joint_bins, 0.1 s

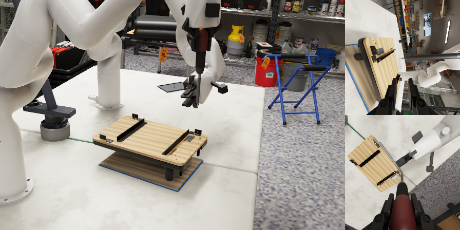R joints 0 35 71 64 -35 100 -75, 490 42 379, 2 1 -100, 72 69 2, 34. L joints 2 19 -1 128 77 87 -65, 454 85 182, -19 -97 -17, -18 -14 97, 22. Camera 670 -1010 610, -22 89 -40, 96 26 5

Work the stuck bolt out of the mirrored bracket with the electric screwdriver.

121 122 129 135 134 126 141 0 130 123 128 128 123 121 120 45
